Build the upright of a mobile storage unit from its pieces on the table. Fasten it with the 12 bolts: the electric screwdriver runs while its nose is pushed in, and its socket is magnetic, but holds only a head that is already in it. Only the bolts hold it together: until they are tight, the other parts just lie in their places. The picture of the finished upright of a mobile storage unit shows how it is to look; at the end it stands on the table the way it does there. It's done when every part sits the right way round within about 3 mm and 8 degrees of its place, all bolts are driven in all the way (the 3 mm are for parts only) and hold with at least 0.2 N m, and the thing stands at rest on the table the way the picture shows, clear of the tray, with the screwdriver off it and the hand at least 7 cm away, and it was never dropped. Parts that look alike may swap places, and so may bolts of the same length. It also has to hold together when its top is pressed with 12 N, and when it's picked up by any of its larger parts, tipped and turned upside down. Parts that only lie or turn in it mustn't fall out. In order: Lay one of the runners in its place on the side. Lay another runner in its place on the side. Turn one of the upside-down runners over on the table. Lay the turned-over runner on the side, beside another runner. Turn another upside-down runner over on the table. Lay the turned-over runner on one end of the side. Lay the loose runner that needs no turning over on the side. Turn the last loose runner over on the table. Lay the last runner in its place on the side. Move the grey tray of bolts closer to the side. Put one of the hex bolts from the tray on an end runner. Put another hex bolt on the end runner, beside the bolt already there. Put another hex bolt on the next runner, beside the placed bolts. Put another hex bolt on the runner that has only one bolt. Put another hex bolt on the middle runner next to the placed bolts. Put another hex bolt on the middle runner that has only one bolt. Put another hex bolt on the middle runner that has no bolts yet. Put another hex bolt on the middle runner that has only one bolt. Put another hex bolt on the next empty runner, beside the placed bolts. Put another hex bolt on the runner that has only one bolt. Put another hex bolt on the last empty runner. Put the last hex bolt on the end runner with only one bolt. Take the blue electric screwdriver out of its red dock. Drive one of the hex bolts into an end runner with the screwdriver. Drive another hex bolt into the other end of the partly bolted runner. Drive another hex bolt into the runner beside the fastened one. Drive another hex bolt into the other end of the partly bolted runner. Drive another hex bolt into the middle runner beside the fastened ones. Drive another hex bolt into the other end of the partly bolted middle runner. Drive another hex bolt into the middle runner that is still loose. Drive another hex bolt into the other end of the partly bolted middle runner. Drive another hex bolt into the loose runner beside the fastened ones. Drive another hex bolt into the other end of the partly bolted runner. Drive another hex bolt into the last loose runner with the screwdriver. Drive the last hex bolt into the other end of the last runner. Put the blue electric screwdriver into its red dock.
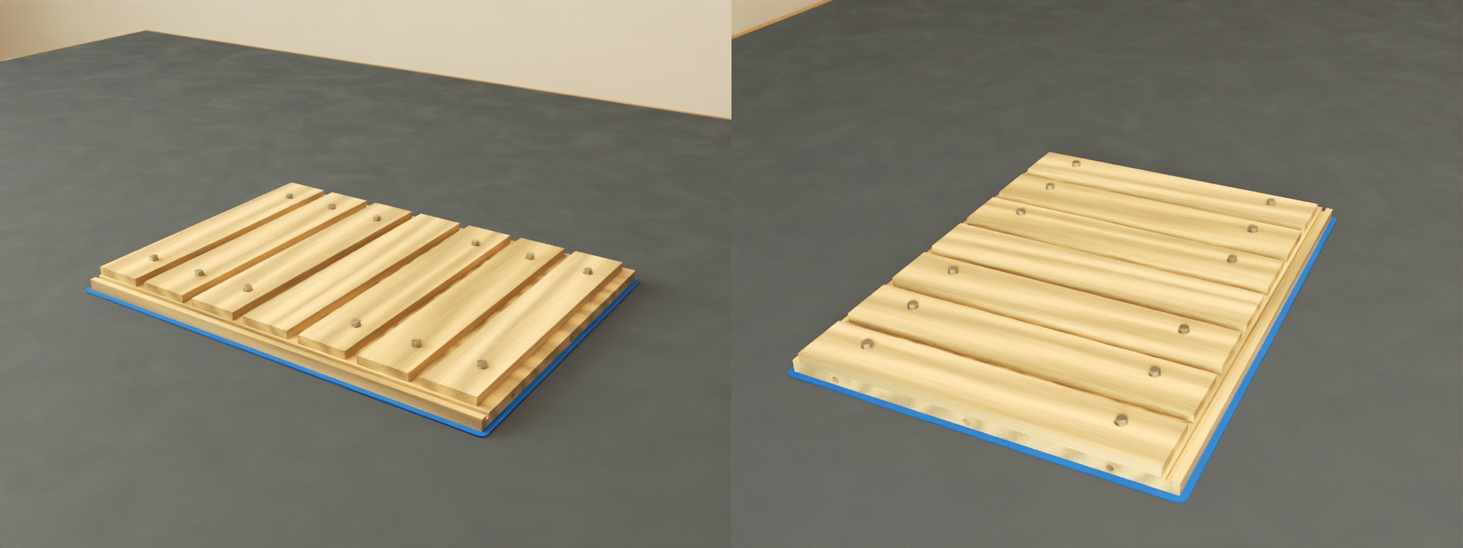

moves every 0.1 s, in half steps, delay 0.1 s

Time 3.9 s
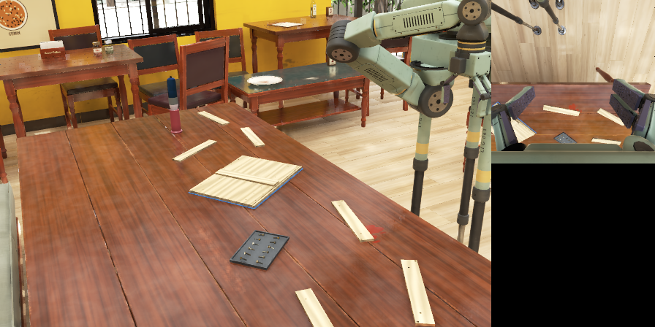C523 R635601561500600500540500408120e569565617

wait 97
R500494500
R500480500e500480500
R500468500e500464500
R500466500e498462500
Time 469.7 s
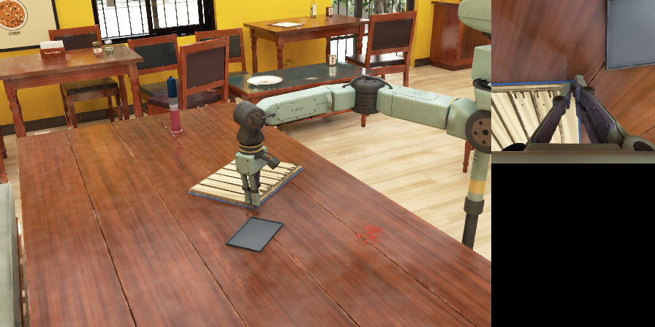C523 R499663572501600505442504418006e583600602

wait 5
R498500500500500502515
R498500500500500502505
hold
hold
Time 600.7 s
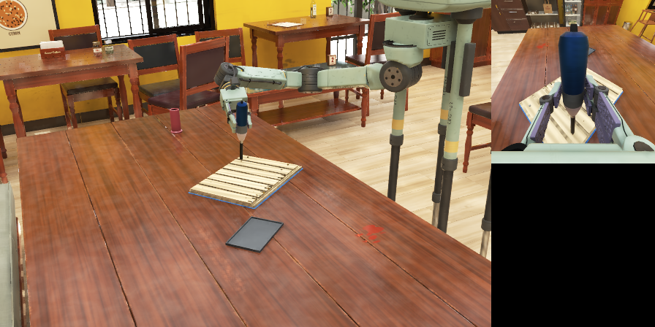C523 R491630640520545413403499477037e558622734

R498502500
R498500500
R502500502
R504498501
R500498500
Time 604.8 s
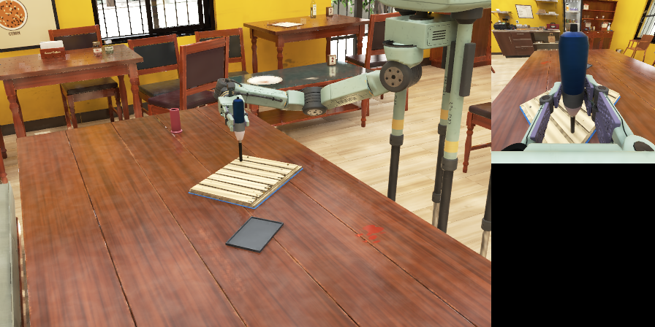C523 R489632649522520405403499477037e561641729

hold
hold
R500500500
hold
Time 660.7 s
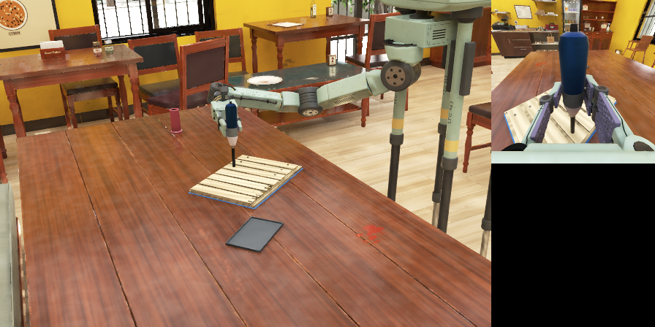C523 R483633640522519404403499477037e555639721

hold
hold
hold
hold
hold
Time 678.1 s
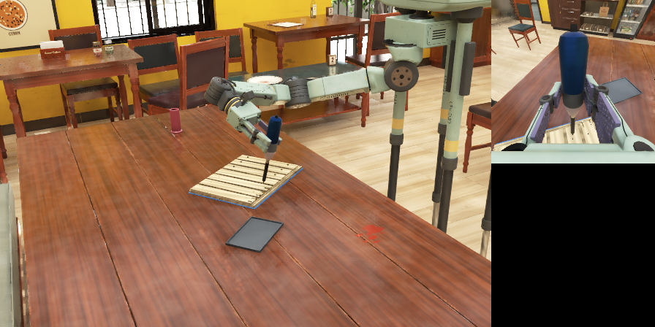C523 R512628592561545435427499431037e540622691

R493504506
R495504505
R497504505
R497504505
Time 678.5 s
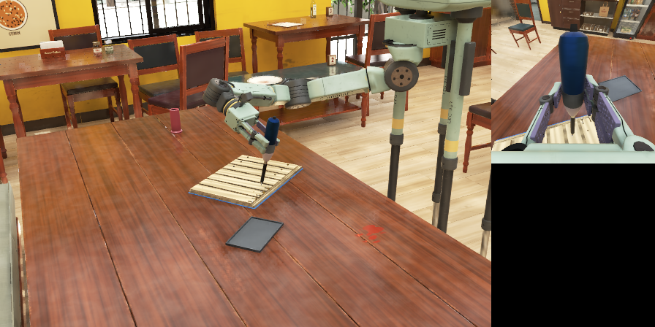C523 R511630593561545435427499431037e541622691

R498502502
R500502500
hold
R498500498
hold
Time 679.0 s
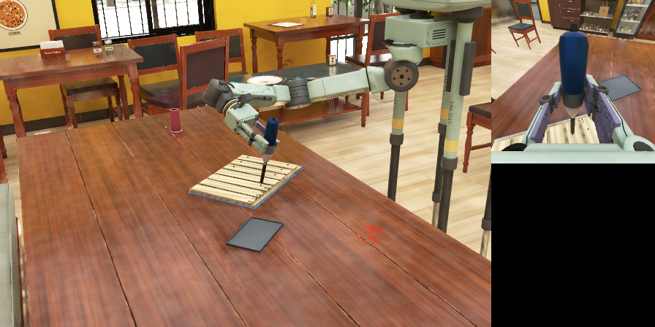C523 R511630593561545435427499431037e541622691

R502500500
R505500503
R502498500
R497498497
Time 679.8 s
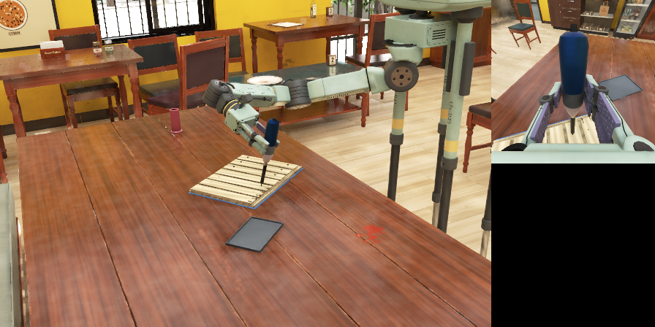C523 R511630593561545435427499432037e541623691

R500498500498500498500
R498498502495500497500
R492498510492500492500
R485498516487500489500
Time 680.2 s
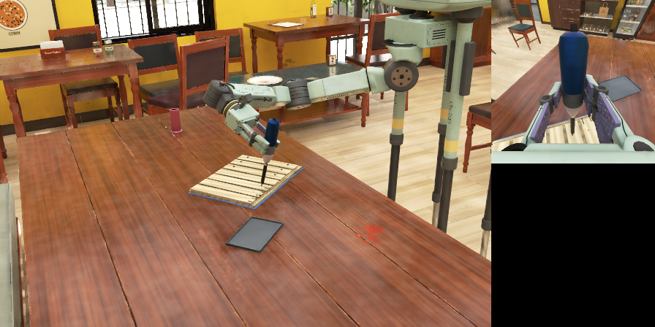C523 R511630593562543434427499432037e541624691

R484500518487500487500
R484500518487500487500
R484500518485500487500
R484500518487500487500
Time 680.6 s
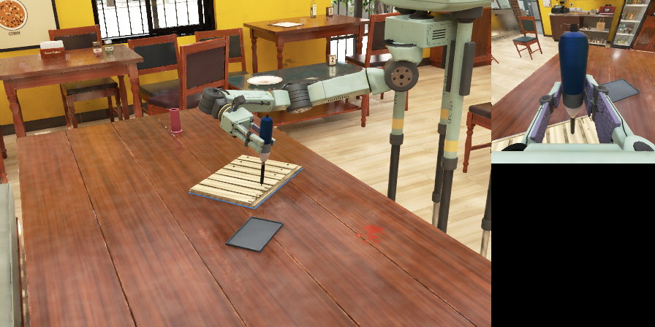C523 R507631597565530430427499432037e542627690

R485500514489500488500
R490500510492500494500
R497500505495500497500
hold
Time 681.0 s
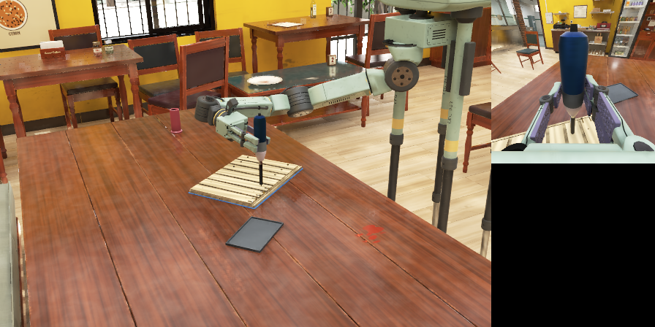C523 R504631600567520428427499432037e542629688

R500498500
hold
Re504522483
R500500500
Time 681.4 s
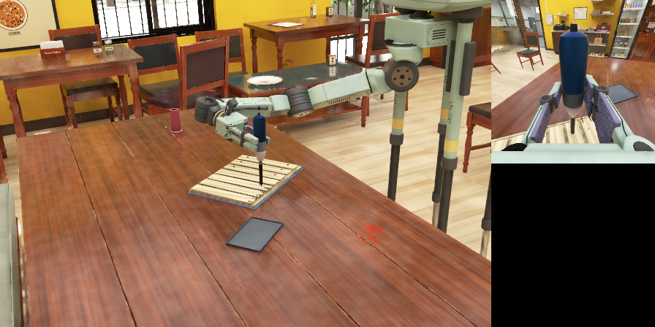C523 R504631600567520428427499432037e542631687

R500504500
R500504500
R500506500
hold
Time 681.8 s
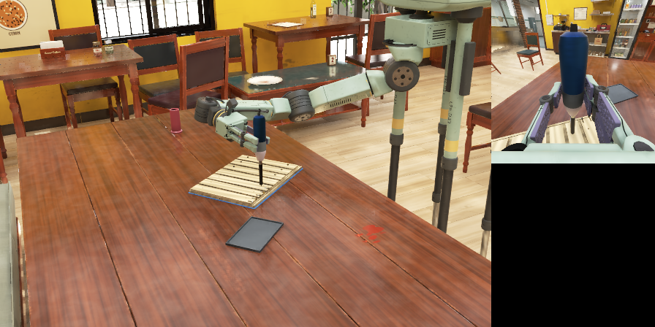C523 R504631600567520428427499432037e543632686

R500506498
R500508498
hold
R500506500
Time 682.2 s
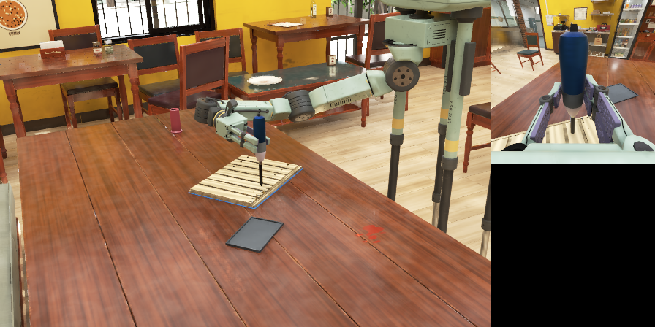C523 R504632600567520428427499432037e543632686

hold
hold
R500506498
hold
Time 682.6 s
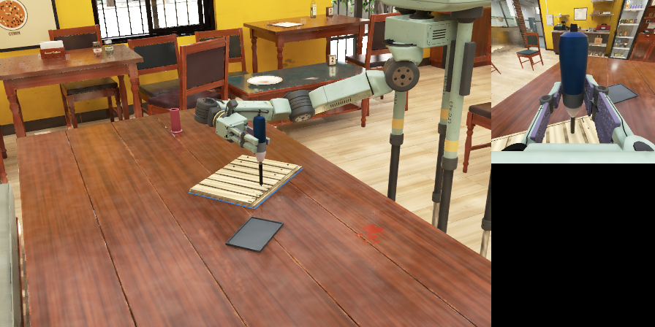C523 R504632601567520428427499432037e543632686

R500508500
hold
hold
hold
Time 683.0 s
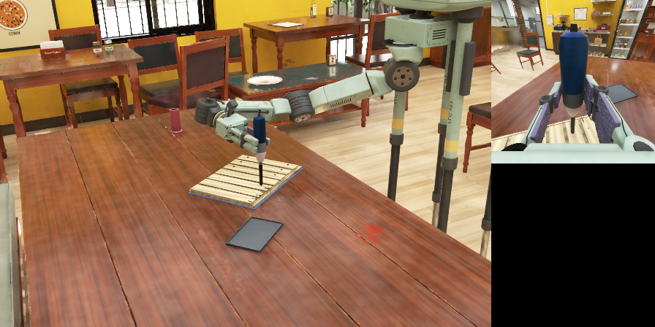C523 R504632601567519428427499432037e543632686

hold
R500508498
hold
hold
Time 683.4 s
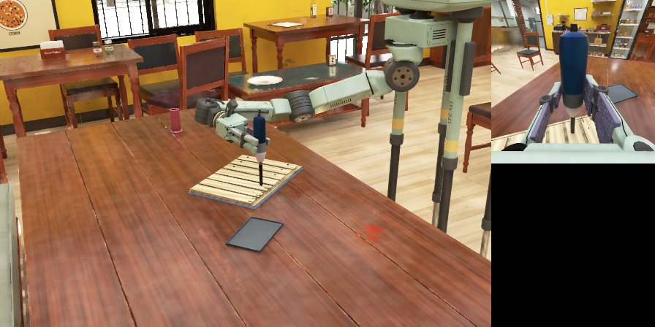C523 R504632601567520428427499432037e543632686

hold
hold
R502508498
hold
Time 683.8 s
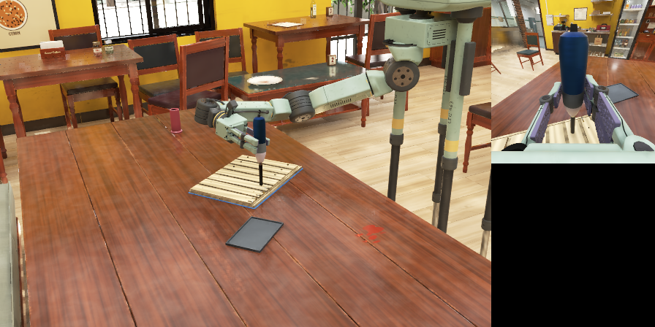C523 R504632601567520428427499432037e543632686

hold
hold
hold
R500508498
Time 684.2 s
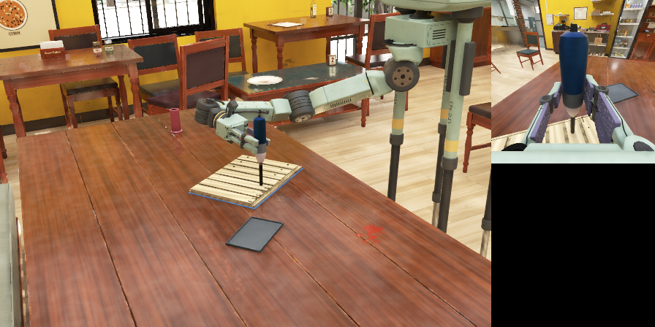C523 R504633600567520428427499432037e543633686

hold
hold
hold
hold
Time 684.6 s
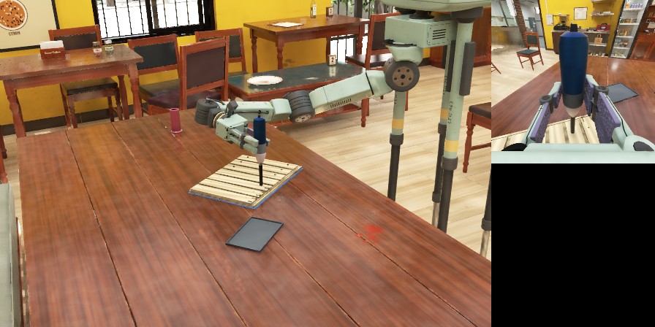C523 R504633600567520428427499432037e543633686

R500508500
hold
hold
R502508498
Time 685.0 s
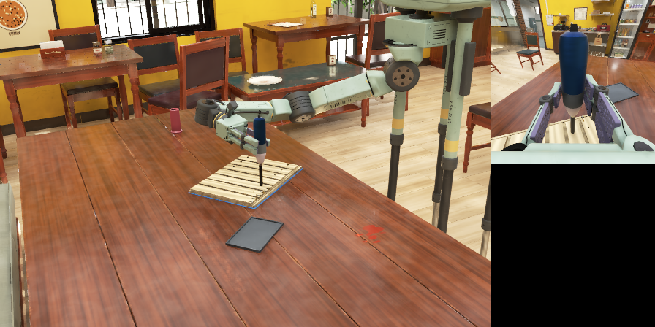C523 R504633601567520428427499432037e543633686

hold
hold
hold
hold
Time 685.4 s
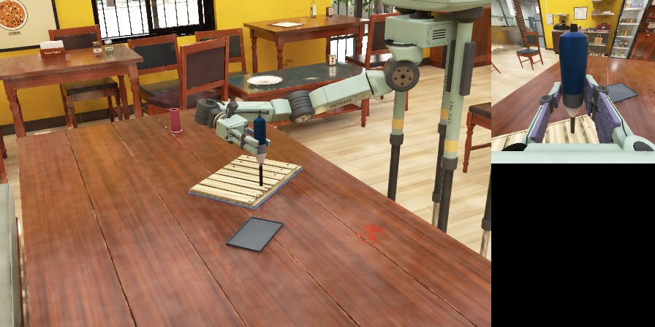C523 R504633600567520428427499432037e543633686

hold
hold
hold
hold
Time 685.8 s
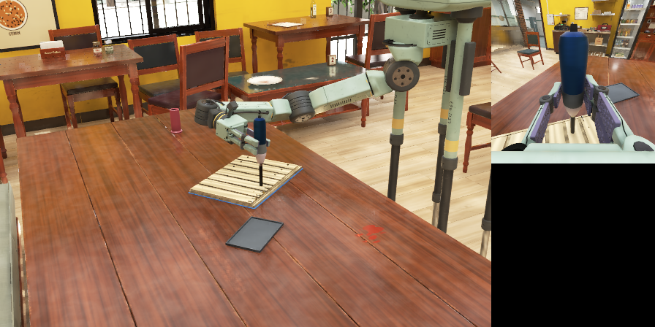C523 R504633600567520429427499431037e543633686

hold
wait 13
R500502498
R500496498
R502486498
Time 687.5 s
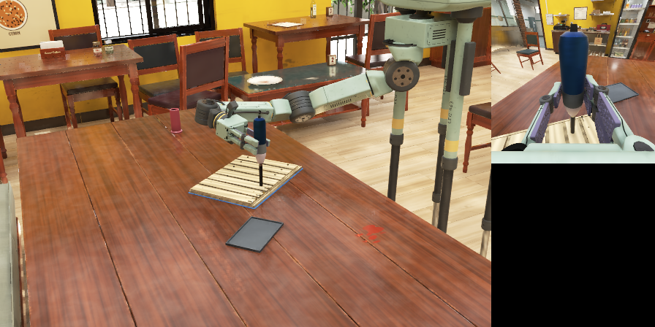C523 R504633600567520428427499432037e543633686

R507478494503498503500
R519466485509496510500
R533468474519496518500
R547486463527494527500
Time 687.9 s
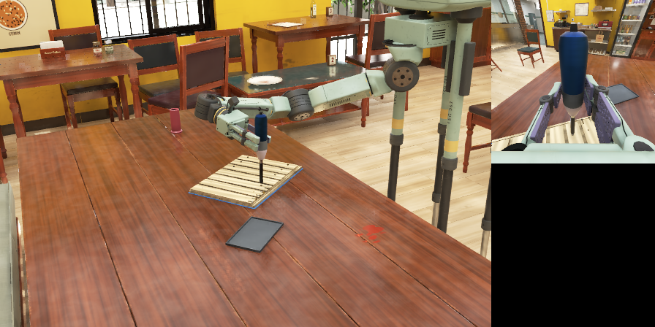C523 R507628598567528431428499430037e542628687

R555500455532492534500
R563510451536490539500
R565518452538490543500
R564528455539490545500
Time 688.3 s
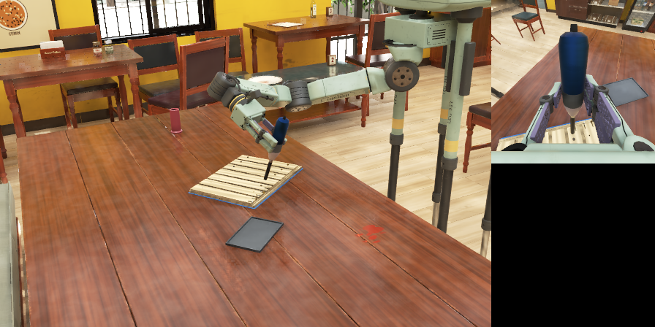C523 R518628589560557444432499426037e540622686

R563536461537488545500
R562542467537488545500
R559548472535490547500
R556552477533490548500
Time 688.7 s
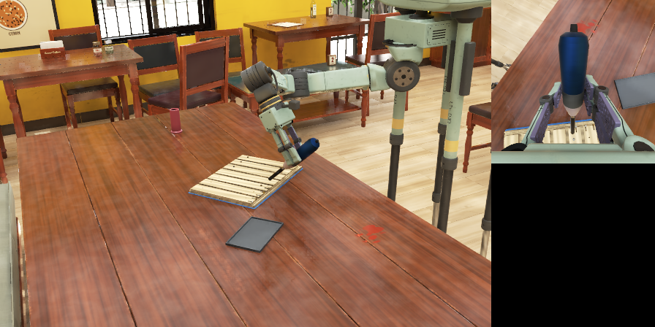C523 R534638579534590473440499420037e538608677

R551558482531490546500
R539562491528492541500
R528562496524492535500
R518554498518494527500
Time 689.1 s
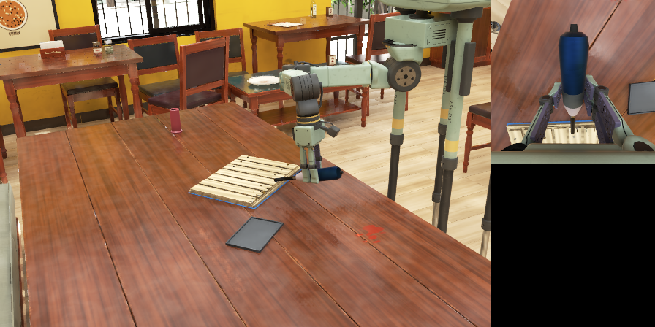C523 R544652576503600497446499416037e539601667

R510540498512496518500
R504522499506498509500
R502508500
hold
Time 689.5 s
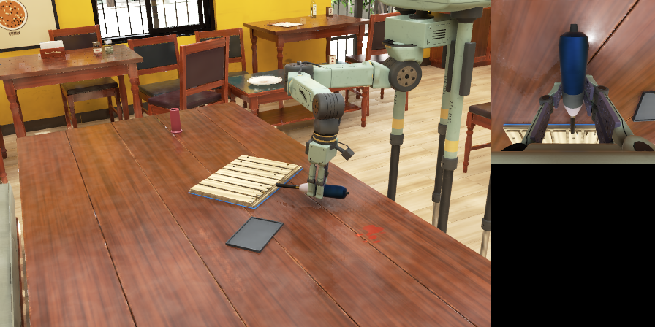C523 R546660576491599505448499414037e540601662

R500498500500500500500
R500498500
hold
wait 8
Re502464500
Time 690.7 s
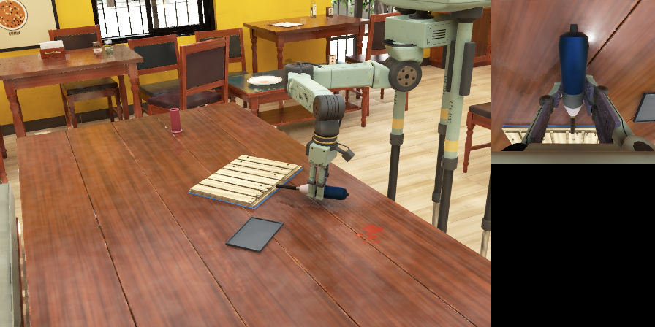C523 R546660576491599505448499414037e540601662

Re506434499
Re511428495
Re515430495
Re517430492
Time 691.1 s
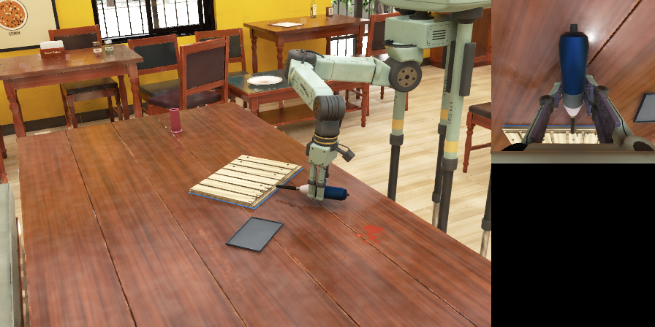C523 R546661576491599505448500414037e542587662

Re520432489
Re520440489
hold
hold
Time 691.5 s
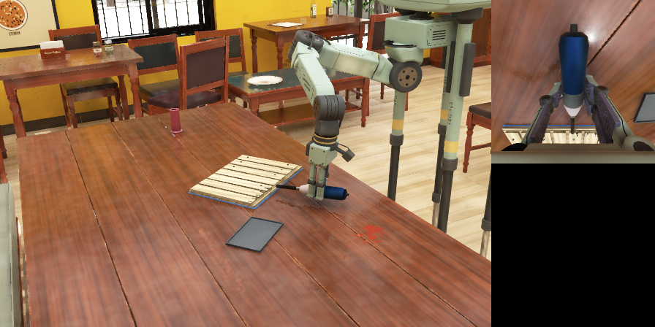C523 R546660576491599505448499414037e546576660

hold
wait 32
R496498499
R491500496
R486502493
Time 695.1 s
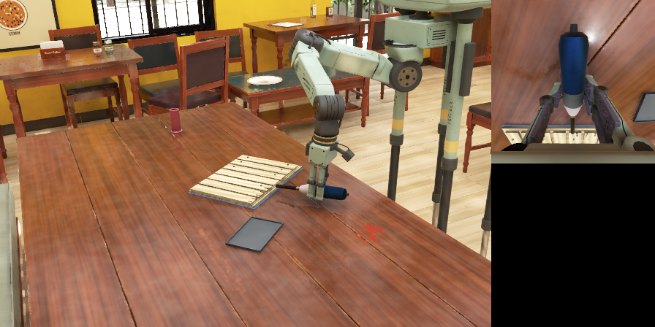C523 R545660575491599505448499414037e545576660

R484502493
R485502497
R488502501
R491500504
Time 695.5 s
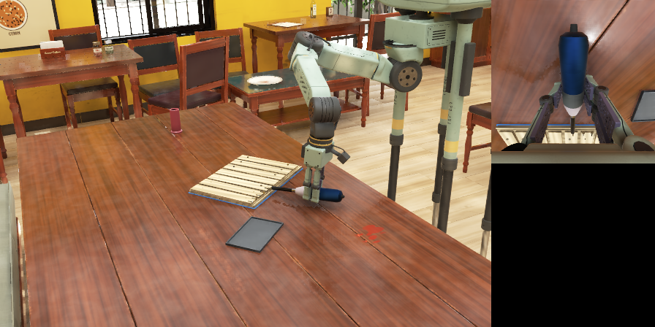C523 R542661574491599505448500414037e545578659

R491498506
R493496506
R495498503
hold
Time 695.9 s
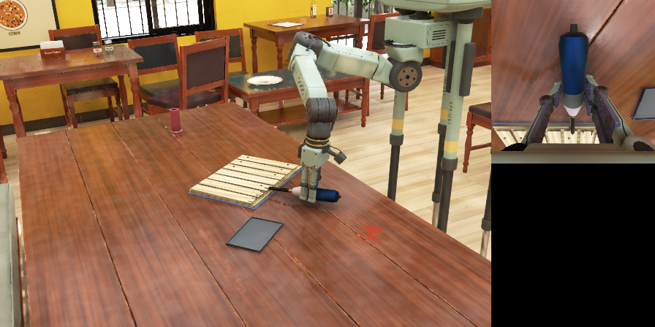C523 R540662575491600505448499414037e545578660

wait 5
R496498501
R496500501
R499500504
R499500504
R496500501
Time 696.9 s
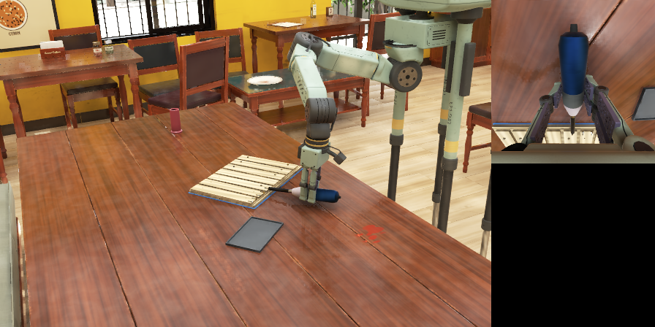C523 R540662575491600505448499414037e545578660

hold
R498498502
hold
hold
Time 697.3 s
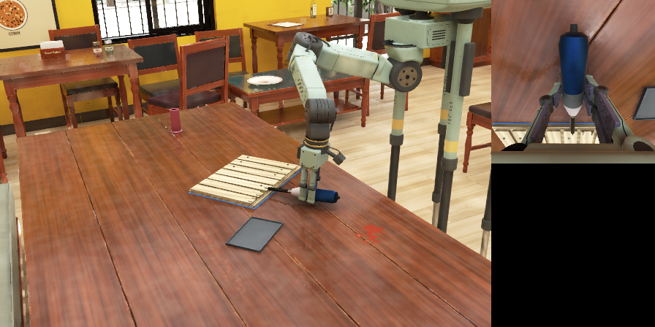C523 R540662576491599505448499414037e545578660

R500500500
R496500501
R495500503
R493500506
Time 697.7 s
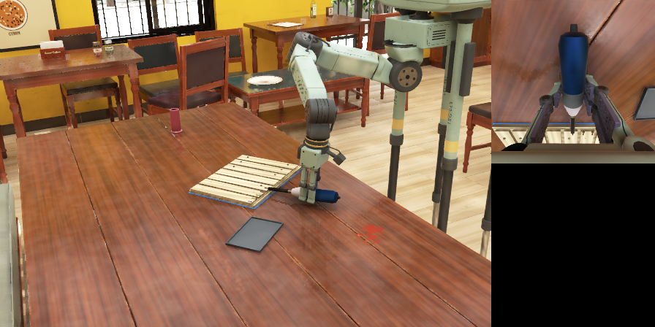C523 R540662575491599505448499415037e545578660

R493500506
R493500504
hold
hold
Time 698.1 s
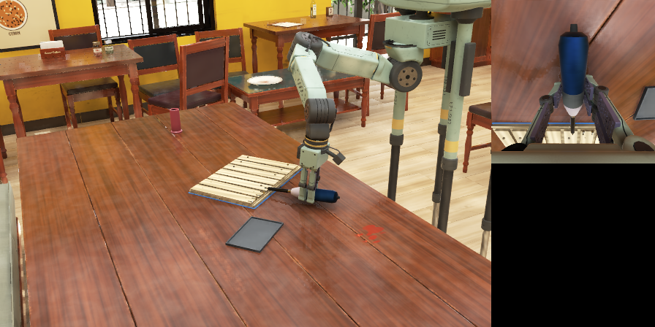C523 R539662576491599505448499414037e545578660

hold
hold
hold
hold
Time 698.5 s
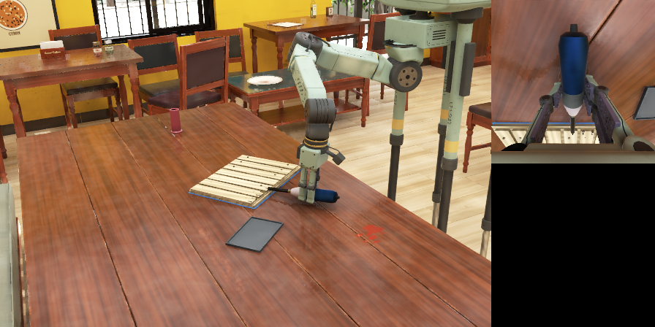C523 R539662576491599505448499414037e545578660

hold
hold
R495498503
R497496503
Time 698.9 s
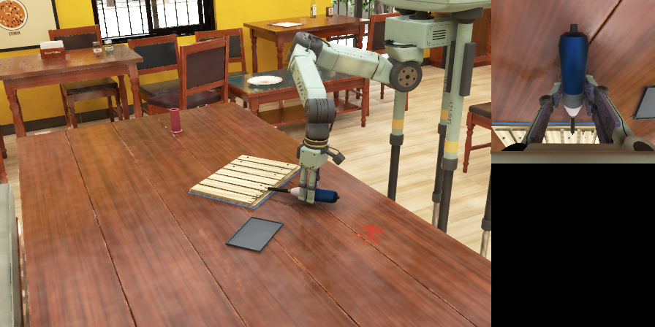C523 R539662576491599505448499414037e545578660

R498488498498504498500
R498476492497506495500
R489456488491514488500
R478440483485524481500
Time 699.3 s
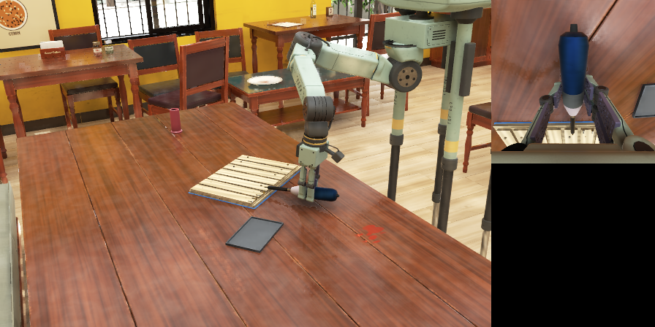C523 R539659575494600503445499416037e544578662

R454434486480534476500
R433440493476542475500
R414450501472546478500
R403458508473546481500
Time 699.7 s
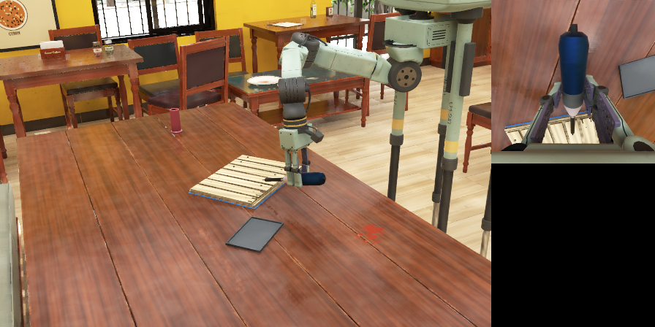C523 R527646572511598486424499435037e542581670

R403462516472544484500e491514551
R407464525470544486500
R405464534469548489500
R409468541469546491500
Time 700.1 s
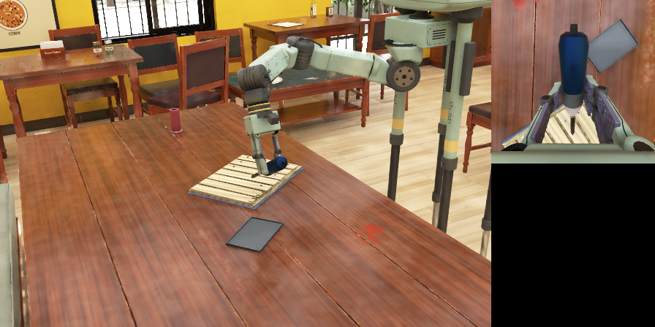C523 R506638576514591461406499465037e540584682

R412470547468546495500
R413468552467546497500
R417468558465546500500
R420472563466548502500
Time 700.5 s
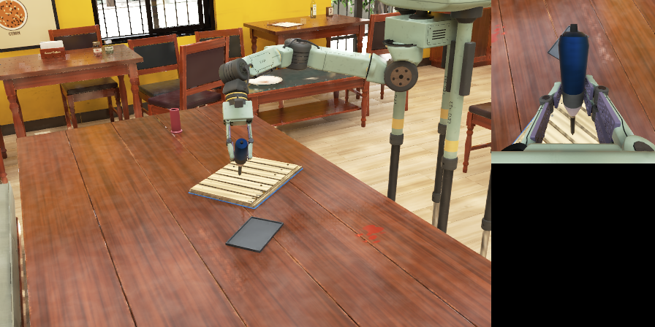C523 R486632587499578437400498500037e542589701

R429476567466548506500
R433476575465550510500
R446484570468546511500e537488580
R461492562472538512500
